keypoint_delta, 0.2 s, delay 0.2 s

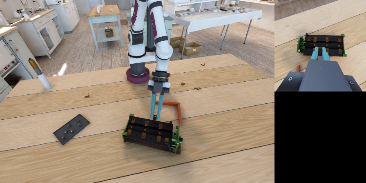R 55 409 313, -14 82 -55, -95 4 31, 13. Camera 539, -3 66 75, 100 4 0

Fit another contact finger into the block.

R495513497496498500504496495
